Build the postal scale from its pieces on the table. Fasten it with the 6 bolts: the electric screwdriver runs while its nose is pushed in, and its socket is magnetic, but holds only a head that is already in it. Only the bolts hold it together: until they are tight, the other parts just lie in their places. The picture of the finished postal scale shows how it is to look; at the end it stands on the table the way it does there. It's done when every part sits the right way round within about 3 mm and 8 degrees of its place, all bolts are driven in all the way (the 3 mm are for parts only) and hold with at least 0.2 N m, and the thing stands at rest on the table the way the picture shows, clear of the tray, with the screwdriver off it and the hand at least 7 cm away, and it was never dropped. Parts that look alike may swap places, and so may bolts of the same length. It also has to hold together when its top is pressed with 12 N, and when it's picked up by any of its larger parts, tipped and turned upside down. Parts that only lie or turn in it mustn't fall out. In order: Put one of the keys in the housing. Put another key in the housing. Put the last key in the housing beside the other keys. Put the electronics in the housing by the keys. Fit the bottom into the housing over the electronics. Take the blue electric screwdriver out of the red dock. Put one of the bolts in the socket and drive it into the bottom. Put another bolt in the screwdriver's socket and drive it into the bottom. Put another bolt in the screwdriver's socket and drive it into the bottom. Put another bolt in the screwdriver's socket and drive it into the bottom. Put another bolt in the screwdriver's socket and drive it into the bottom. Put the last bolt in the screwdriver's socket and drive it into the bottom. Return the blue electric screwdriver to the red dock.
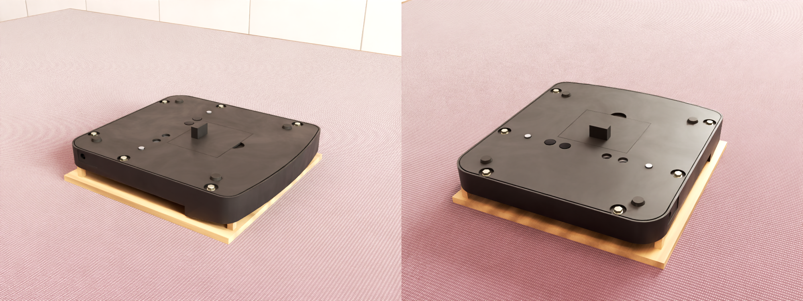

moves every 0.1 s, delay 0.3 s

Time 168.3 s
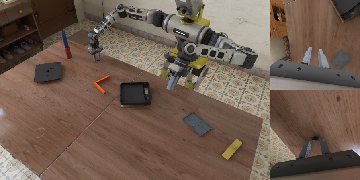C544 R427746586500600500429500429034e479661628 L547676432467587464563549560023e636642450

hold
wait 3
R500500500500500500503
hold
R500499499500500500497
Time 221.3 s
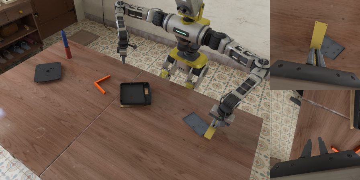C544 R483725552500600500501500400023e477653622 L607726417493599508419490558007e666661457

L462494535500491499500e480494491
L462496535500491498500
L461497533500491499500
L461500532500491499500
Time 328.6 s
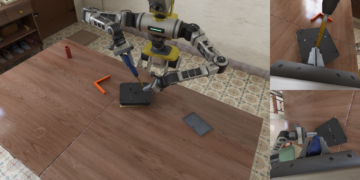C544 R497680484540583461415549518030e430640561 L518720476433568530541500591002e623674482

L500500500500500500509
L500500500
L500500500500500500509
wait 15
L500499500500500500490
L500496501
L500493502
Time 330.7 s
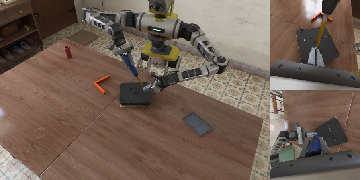C544 R497680484540583461415549518030e430640561 L518720476433568530541500591003e623675482

L499494501
L499495500
L498496501
L497495502
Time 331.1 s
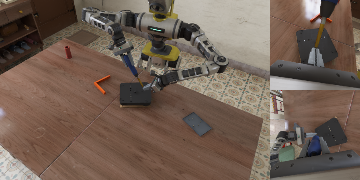C544 R497680484540583461415549518030e430640561 L518718477433568530541500591002e623674482

L497493502
L497492502
L496493502
hold
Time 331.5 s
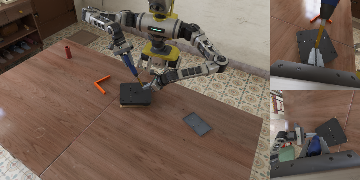C544 R497679484540583461415549518030e430640562 L517717477434569530540499592002e623673481

L497495501
hold
L497495501
L497495501
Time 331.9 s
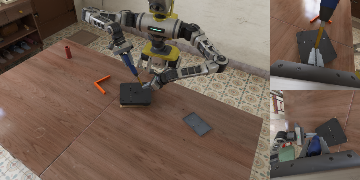C544 R496679484540583461415550518030e430640562 L517716477434569530541499591001e622672481

L497494501
R502504500
R503502499 L497496501
hold
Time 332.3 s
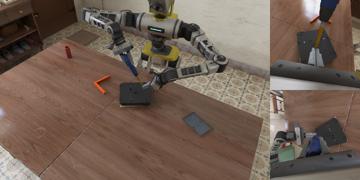C544 R496679484539584462414548518030e430640561 L517715477434569529540500592000e622672481

R501499501500500500500 L500500500500500500500
R501499501
hold
hold
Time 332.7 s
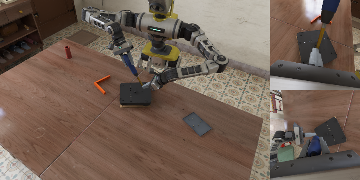C544 R496679484539584462414548519030e430640561 L517715477434570529540500592000e622672481

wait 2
L501502500
R500499500499500499500 L502505500500500501500
L504507500
R500499500500500499500 L505507499
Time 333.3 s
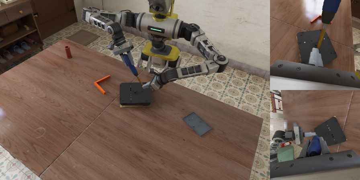C544 R497679484539584462414548519030e430640561 L517715477434569529540500592000e622672481

L505505498
L504504499
L503503500
L501502500
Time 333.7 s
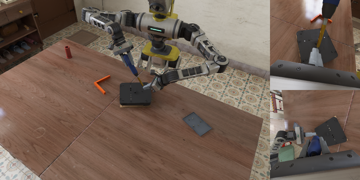C544 R497679484540583462415549518030e430640561 L519718476433569529540500592000e624674482

hold
L500500500
hold
hold
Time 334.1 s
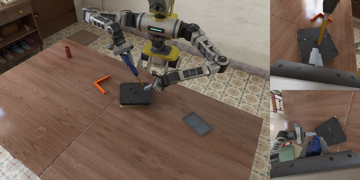C544 R497679484540583462415549518030e430640561 L519719476433569529540500592000e624674482

hold
hold
hold
hold
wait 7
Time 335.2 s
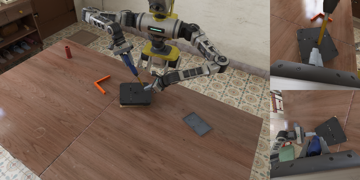C544 R497679484540583462415549518030e430640561 L520719476433569529540500592000e624674482

R499497501 L506501497
R497495502 L514502494500500500514
R497495503500500501500 L525504488497501497506
R497496505500499503500 L535507482494503493500
R498500510501499506500 L542508478492504490494
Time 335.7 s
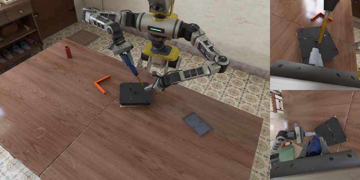C544 R496679485540583462415549518030e430640562 L522720475434569529540500592007e627674483

R499505514502499509500 L545508476491505488507
R502509517503498512500 L545508476491505487500
R503511520504497514500 L544507476491505487500
R501510521505498514500 L545508476491506487500e509489504
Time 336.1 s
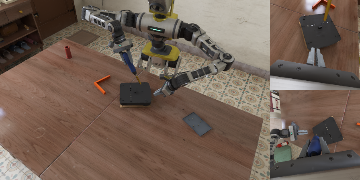C544 R495679488533587464411541518030e430638563 L540723466445580524546504589008e633671486

R500509521505498514500e510485495 L547510476491506486500
R500510519505497513500 L547511476492505486500e508495505
R501508516504497512500e510487492 L547514476492505487505
R501508514504498510500 L546516475492506487500
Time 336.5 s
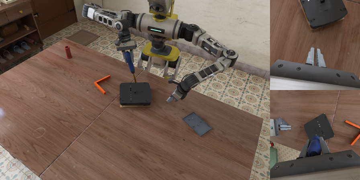C544 R496684498512595472403517516030e434632561 L562727454467593515555506583008e637667489

R501504511502499508500 L545515475492506486497
R500505508502499505500 L544516477493506486500
R500504504 L541514478494506487500
L531513483495504490500
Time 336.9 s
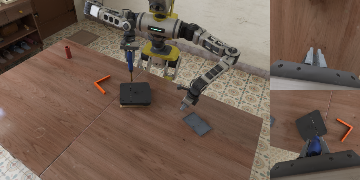C544 R496688504499597476401502514030e437628558 L582734443487599506563504578010e640666490

L518510490497502494500
R500499500 L508506495499501497500
hold
L500501500
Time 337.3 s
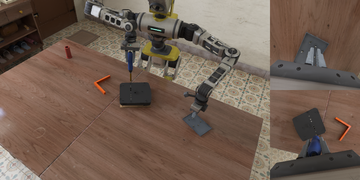C544 R496689505498597477401501513030e438628557 L594739437499600501567500574010e640667490

hold
hold
hold
hold
hold
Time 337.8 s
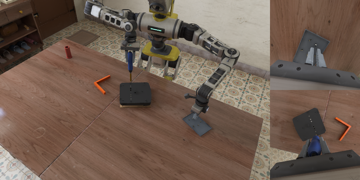C544 R496689504498597477401501513030e438628557 L594739437500600501568499574010e639667490

hold
hold
hold
hold
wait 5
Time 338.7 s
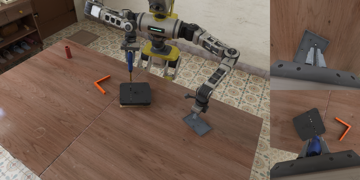C544 R496689504498597477401501513030e438628557 L594739437500600501567499574010e639667490

hold
hold
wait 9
R499501501 L500502500
R498505503 L499508500499500500500
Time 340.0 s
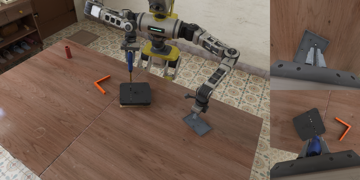C544 R496689504498597477401501513030e438628557 L594739437500600501567499574010e639667490

R497507503 L499512501499499500500
R498507502 L499510501
R500505501 L500508500
R501504501 L501507500
R501504501 L500505500
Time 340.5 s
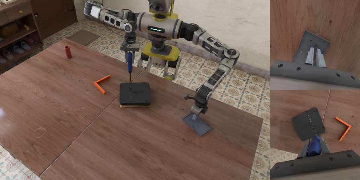C544 R495692505498597477401501514030e436630558 L594743437500600500567500574010e639668490

R500504500
R500504500
R500504500
R500504500 L500501500500500500490
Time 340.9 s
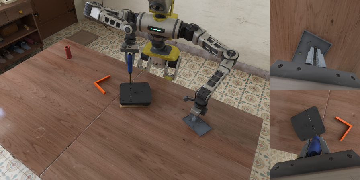C544 R495694506498597477401501513030e436630557 L594745437500600500567500575010e639669490

R500506500
R500506500
hold
R500503501
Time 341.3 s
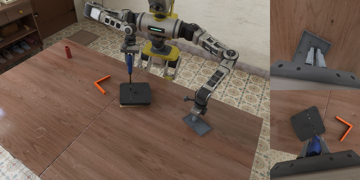C544 R495695506498597477401501514030e436631557 L594745437500600500567500575002e639669490

hold
R500503500
hold
R500503500
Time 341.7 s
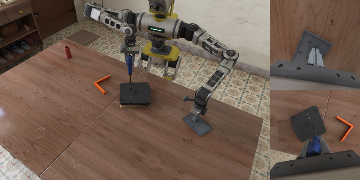C544 R495696506498597477401501514030e436631557 L594745437500600500567500574002e639669490

R501504500
hold
hold
hold
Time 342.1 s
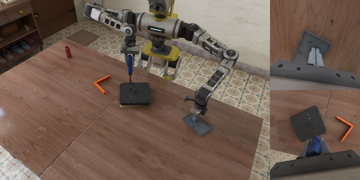C544 R495696506498597477401501514030e436631557 L594745437500600500567500575002e639669490

hold
hold
hold
hold
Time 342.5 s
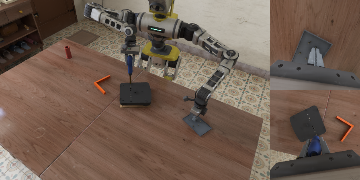C544 R495696505498597477401501514030e437631556 L594745437500600500567500575002e639669490

hold
hold
R500503500 L500495500
R499504500 L499486500
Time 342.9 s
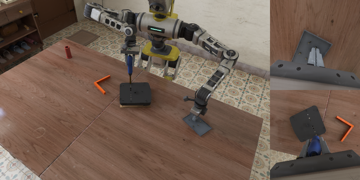C544 R495696505498597477401501514030e437631556 L594745437500600500567500575002e639669490

R499505500 L489479504501499502500
L476478511502497505500
R500504500 L466482517502495507500
R500504500 L461486521502494508500
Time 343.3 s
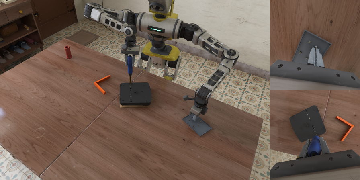C544 R495697505498597477401501513030e436632556 L593741437500600500567500575002e639667490

L457488524503493509500
R500504501 L455487525504493510500
L454486525505494510500
R500504500 L453484524505494510500
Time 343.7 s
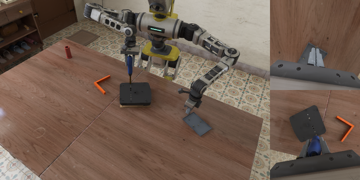C544 R495697505498597477401501514030e436632556 L578734445489599503560505580002e638667489

R500505499501500500500 L453486523504494509500
L454491522504494509500e486500492
L454494521505494509500
L453495521505494510500
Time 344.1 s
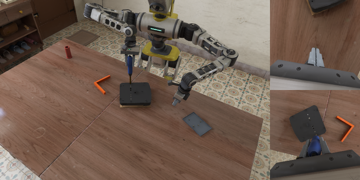C544 R495697505498597477401501514030e436632556 L558727456474596507551507586002e634667486

R499505500 L452498522505494510500
L453500523505494509500e479507490
R500505500e501503501 L454503524505494509500
L454504524505494509500
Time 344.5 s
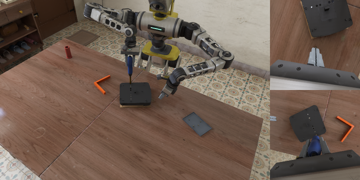C544 R495697505498597477401501513030e436631555 L537724466460591511542508590002e626669482

L453505523506494509500
R499506500 L452507522506494509500
L454506521506495509500
L457507522506495508500
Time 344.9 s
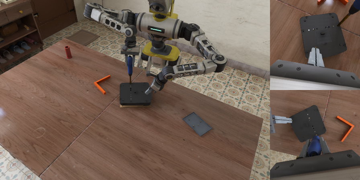C544 R496697505498597477401501513030e437631556 L517726476448584513532505594002e615673479

L470512515504496506500
L486518506
L497517500
L499511500500500501500
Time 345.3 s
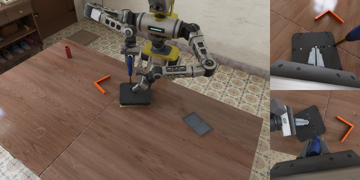C544 R495697505498597477401501513030e437631556 L497729486437576516525500597002e603680478

L499507500
L500506499
hold
L501506499
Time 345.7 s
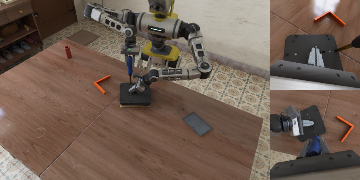C544 R495697505498597477401501513030e437631556 L495734487435574516524500597002e602683479

hold
hold
hold
hold
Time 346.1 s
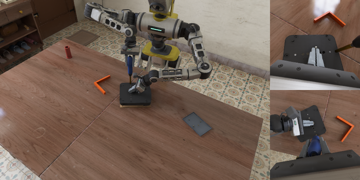C544 R495697505498597477401501513030e437631556 L495734487434573516524500597002e603683479

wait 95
R500505500
R500502500
R500497500
R500494500
R499493500
R500488500
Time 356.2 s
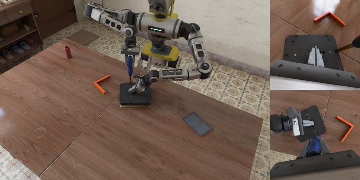C544 R496697505497597477401501514030e437631556 L495734487434573516524500597002e603683479

R500486500
R500491500 L501503500
R500496499 L501498499
R500494499 L501491499
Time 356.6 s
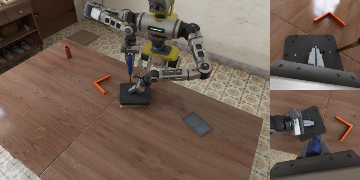C544 R496692506498597478401501513030e437630557 L495734486434573516524500597002e603683479

R500488499499500499500 L501482499
R499487492497502494500 L511478494500503501500
R499488481494503488500 L523477488501505502500
R503489471492504482500e488514509 L535483484502507503500
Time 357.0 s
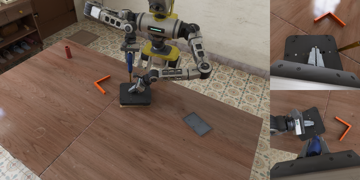C544 R495690505498597477401501513030e437629558 L495732486435574516524500597002e603681478

R505488466490505478500 L543491483502508503500
R504489467491505478500 L543501483501508504500
R502491471492504480500 L538507485501508504500
R503497480495502486500 L523504491501506503500
